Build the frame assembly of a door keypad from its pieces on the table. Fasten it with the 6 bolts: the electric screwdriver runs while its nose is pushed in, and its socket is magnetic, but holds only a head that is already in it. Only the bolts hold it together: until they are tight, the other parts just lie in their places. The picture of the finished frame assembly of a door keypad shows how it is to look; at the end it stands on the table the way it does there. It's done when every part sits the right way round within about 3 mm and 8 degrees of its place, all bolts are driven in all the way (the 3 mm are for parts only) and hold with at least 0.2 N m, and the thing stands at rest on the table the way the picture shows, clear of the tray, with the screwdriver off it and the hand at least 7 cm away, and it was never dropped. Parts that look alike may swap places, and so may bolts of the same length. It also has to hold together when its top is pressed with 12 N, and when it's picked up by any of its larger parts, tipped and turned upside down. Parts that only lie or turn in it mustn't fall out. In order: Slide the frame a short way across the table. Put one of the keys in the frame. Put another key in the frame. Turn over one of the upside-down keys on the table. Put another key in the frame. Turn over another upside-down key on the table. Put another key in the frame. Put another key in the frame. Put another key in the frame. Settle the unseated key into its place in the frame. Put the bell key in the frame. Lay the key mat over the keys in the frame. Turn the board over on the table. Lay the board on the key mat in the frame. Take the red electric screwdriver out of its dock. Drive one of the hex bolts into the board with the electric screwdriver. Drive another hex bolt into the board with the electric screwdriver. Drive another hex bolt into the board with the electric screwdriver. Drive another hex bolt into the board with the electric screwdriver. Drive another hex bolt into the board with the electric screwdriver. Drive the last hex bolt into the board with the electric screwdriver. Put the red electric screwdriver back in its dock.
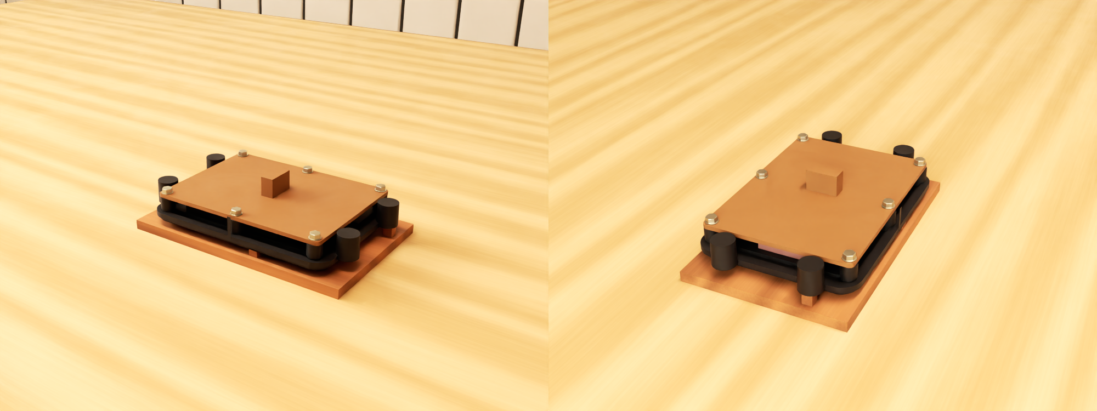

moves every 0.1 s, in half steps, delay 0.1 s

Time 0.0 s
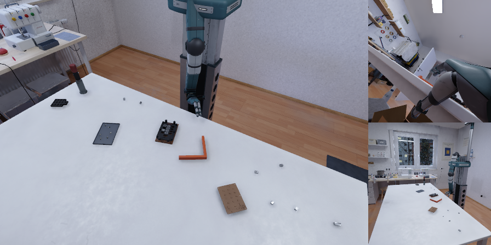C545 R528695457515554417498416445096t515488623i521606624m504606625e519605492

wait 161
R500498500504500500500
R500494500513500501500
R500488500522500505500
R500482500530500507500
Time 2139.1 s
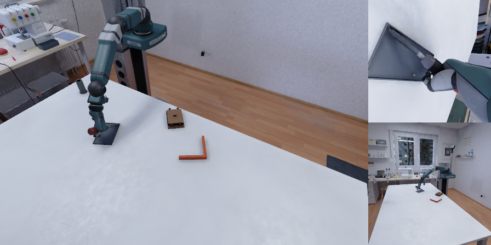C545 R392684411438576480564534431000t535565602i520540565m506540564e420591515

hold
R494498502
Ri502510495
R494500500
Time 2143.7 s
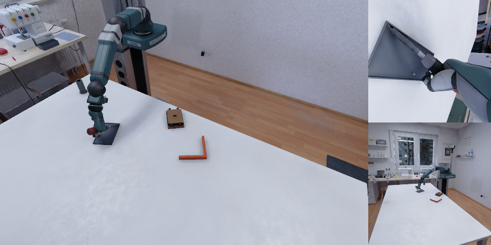C545 R392685411438576480563534430000t535565602i520540565m505540564e420591515

hold
hold
hold
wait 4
Rm501504495
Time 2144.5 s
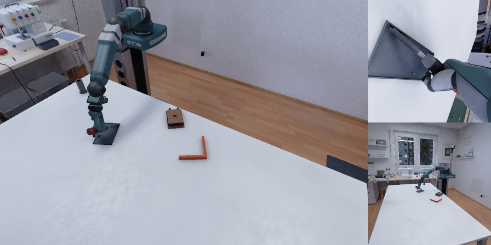C545 R392685411438576480563533430000t535565602i520540565m505540564e420591515

hold
hold
hold
hold
hold
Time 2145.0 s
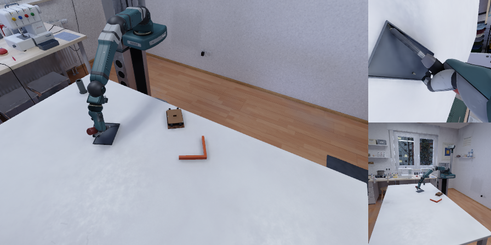C545 R392685411438576480563534430000t535565602i520540565m506540564e420591515

hold
Rm500504495
hold
hold
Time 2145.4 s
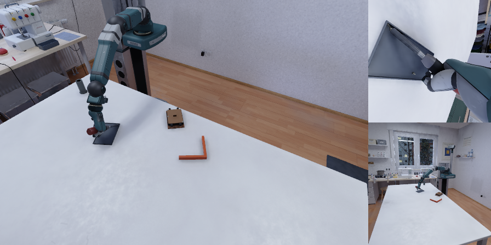C545 R392685411438576480563534430000t535565602i520540565m506540564e420591515

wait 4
Rm500505494
hold
hold
hold
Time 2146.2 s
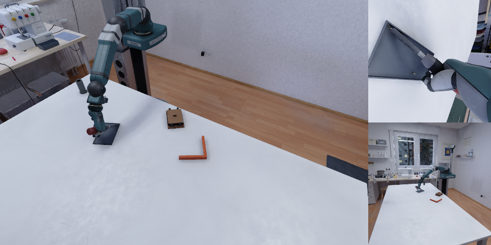C545 R392685411438576480563533430000t535565602i520540565m505540564e420591515

hold
hold
Ri502509494
hold
hold
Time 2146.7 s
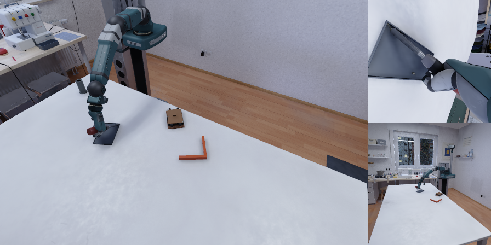C545 R392685411438576480563533430000t535565602i521539564m505540563e420591515

Rm500505495
hold
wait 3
Ri501510495
hold
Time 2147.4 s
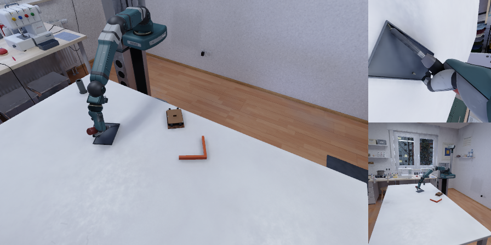C545 R392685411438576480563533430000t535565602i521539564m505540563e420591515

hold
hold
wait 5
Rm500505496
hold
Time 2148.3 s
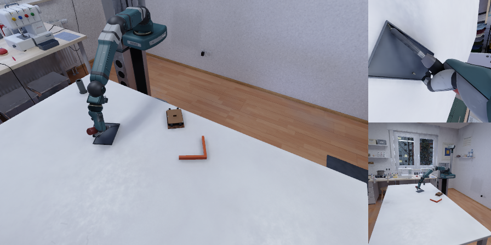C545 R392685411438576480563533430000t535565602i520540565m505540563e420591515

hold
hold
hold
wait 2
R497498503499504496500
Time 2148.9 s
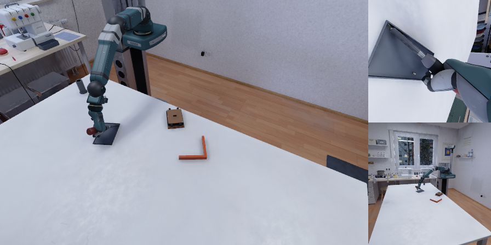C545 R392685411438576480563533430000t535565602i520540565m505540564e420591515

R491498510498510494500m501505495
R488500513495512493500
R488500513494512494500
R488500515495512493500
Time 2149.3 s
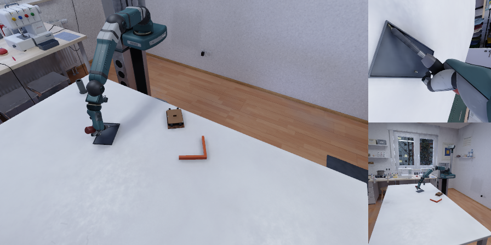C545 R389685413439578483559530425000t535565602i520540565m506540564e419589515

R488500515495512493500
R488500515493512492500
R489500517493514492500i501509494m500505495
R489500517494512494500
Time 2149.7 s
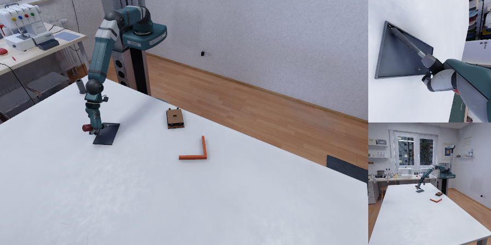C545 R387685416442580485553523418000t535565602i520540565m506540564e417586516

R489500517494512494500
R491500516494512494500
R493500515492510494500
R493500515492510494500m499506495
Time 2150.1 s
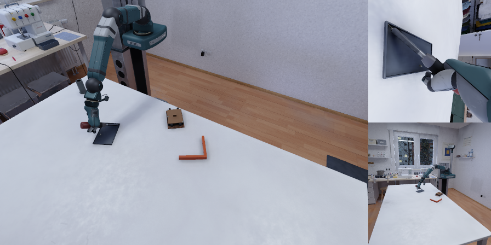C545 R384686420445582487546517413000t535565602i520540565m506540563e416582518

R493500517491510493500
R493500517492510494500
R493500517492510494500
R495500517490510495500
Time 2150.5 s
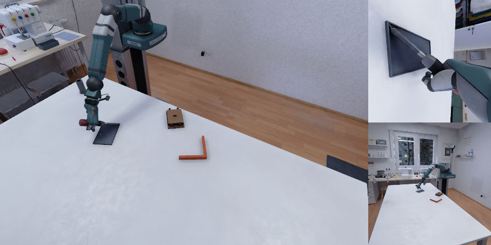C545 R382686423447584486539509408000t535565602i520540565m505540563e414579519

R495500517490510495500
R498498511492506496500
hold
Rm501506495
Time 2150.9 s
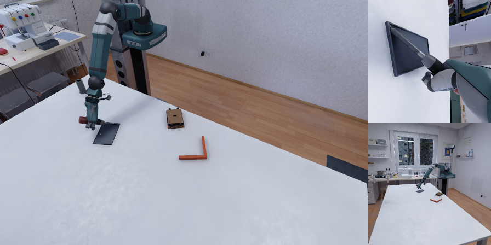C545 R381686426449584483534502406000t535565602i520540565m505540563e414577520

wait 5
R501500502
Rm500506496
hold
hold
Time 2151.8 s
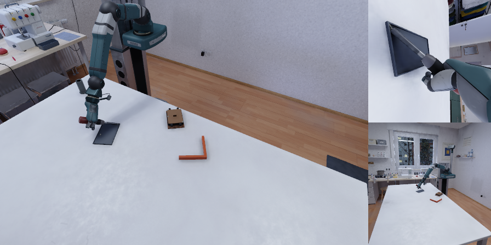C545 R382686426449584484534502406000t535565602i520540565m506540564e414577520

hold
hold
Rm500506495
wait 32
Rm500506494
hold
Ri501509494
hold
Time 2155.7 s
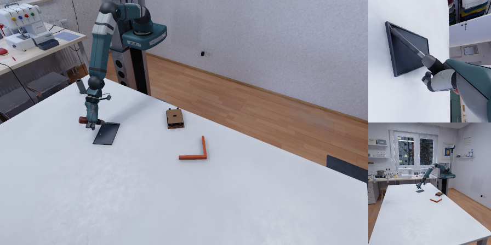C545 R382686426449584484534502406000t535565602i520540565m505540563e414577520

hold
hold
hold
hold
Rm501506495
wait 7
Rm500506495
hold
hold
hold
Rm500506496
hold
hold
hold
Ri502509494
hold
hold
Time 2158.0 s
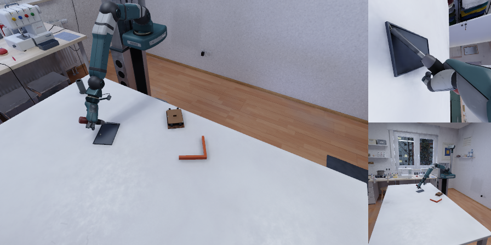C545 R382686426449584484534502406000t535565602i521540565m505540564e414577520

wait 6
Rm500506495
hold
hold
hold
Ri501510495
hold
hold
hold
hold
Ri501509494
hold
hold
hold
hold
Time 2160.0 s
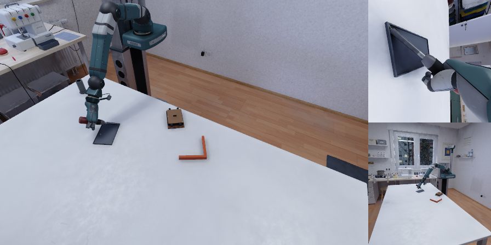C545 R382686426449584484534502406000t535565602i520540565m505540564e414577520

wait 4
R501498502
R501496502
R501496502
R503494501
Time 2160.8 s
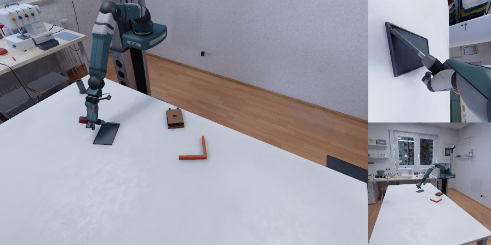C545 R382686426449584484534502406000t535565602i520540565m505540564e414576520

R503494501
R503494501
R502494499m501505495
R501494497
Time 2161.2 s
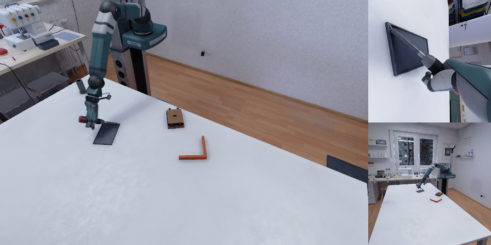C545 R381685426448584483534502406000t535565602i520540565m505540564e414576520

R499494496
R497494497
R495494498499502498500m500506495
R495492498
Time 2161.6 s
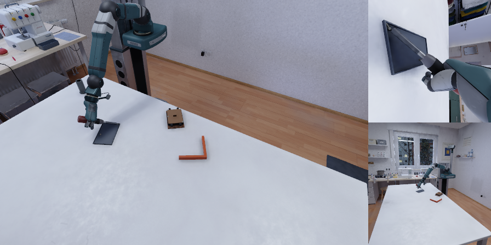C545 R381685425448584484533502406000t535565602i520540565m506540563e413576520

R499492498
R502494499
hold
hold
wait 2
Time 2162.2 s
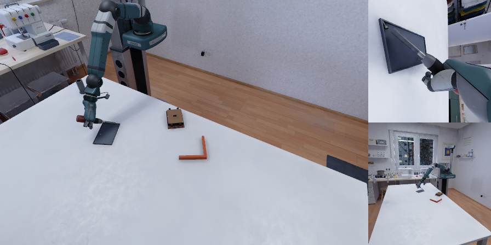C545 R380684425448584484533502406000t535565602i520540565m506540563e413575521

hold
hold
hold
Rm499506496
hold
Ri502509494
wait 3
Ri501509494m501506495
hold
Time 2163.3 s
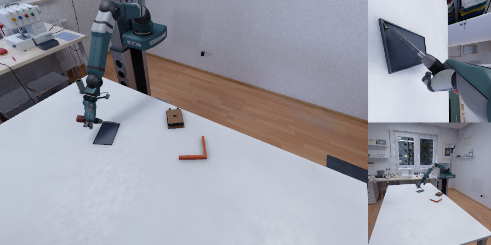C545 R380684425448584484533502406000t535565602i521540565m505540564e413575521

hold
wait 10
Ri500509494
Rm499506495
hold
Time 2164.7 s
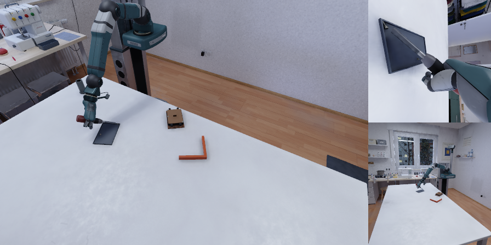C545 R380684425448584484533502406000t535565602i520540565m506540564e413575521

hold
hold
Ri502509494
Rm501506495
hold
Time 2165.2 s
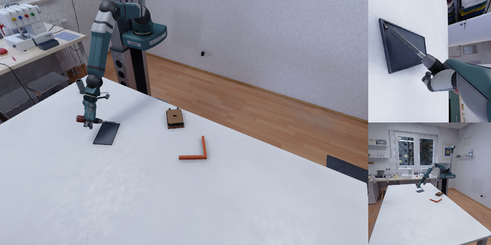C545 R380684425448584484533502406000t535565602i520540564m505540564e413575521

hold
hold
hold
Rm500506496
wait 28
Ri501510495
hold
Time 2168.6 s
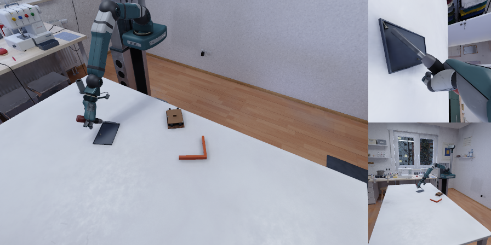C545 R380684425448584484533502406000t535565602i520540565m505540564e413575521

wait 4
Ri501509494m500505495
hold
hold
hold
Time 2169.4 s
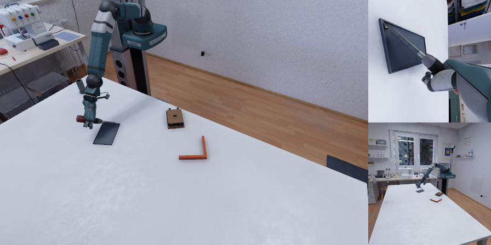C545 R380684425448584484533502406000t535565602i520540565m505540564e413575521

Ri502509494
hold
hold
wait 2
R504502505499502498500
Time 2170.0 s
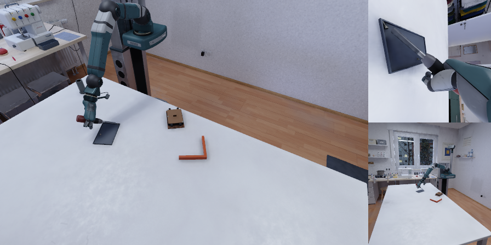C545 R380684425448584484533502406000t535565602i521540565m505540564e413575521

R504508511496504495500
R504510511494506496500i501509494
R505506507
R505502502
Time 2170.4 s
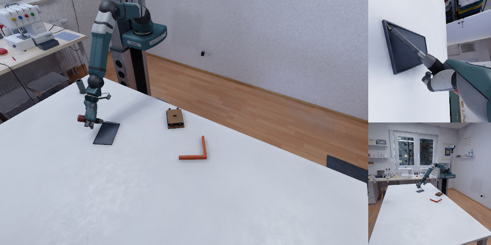C545 R380686427450585483530498405000t535565602i521540565m505540564e413575521

R507500502
R507500502
R504502501
R503502501
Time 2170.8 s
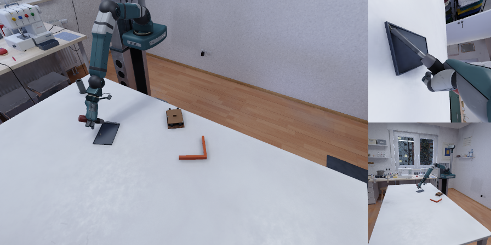C545 R381686427450585483530498405000t535565602i521540565m505540564e413575521

R503502503
R504500501500498500500
hold
R507500495504496501500
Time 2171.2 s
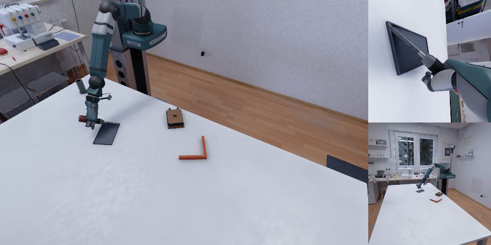C545 R381687427450585483530498405000t535565602i521540565m505540564e413576520

R509498488510492503500i500509494m501506495
R510498486510490505500
R510498486510488505500
R509498484510488505500
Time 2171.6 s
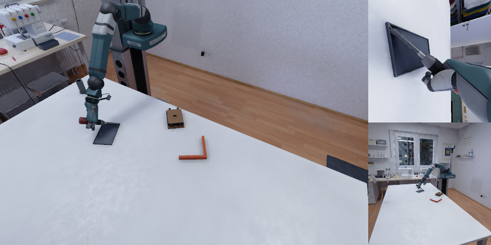C545 R382686425449584485535505407000t535565602i520540565m506540563e414577520

R511498483510488505500m500506495
R511496483508488506500i502509494
R511496483508488506500
R511496483508488506500
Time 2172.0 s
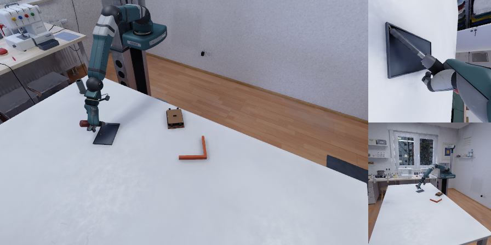C545 R384686421446583487543514411000t535565602i520540565m506540564e415580518

R511496483506488506500
R512498485506488506500
R512498487506488506500
R512498487506488506500
